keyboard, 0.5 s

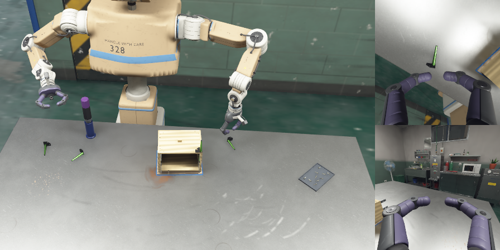R -521 1103 1338, 38 0 -93, -93 1 -38, 26, tips 0 -21 130, 0 21 131. L 242 1324 1452, -2 100 7, -80 2 -60, 21, tips 0 19 130, 0 -19 131. Base. Camera 1416, 2 66 75, 100 -3 0

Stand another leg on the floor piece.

R> x1 L> d7 f24 w7 k1 e10 j1
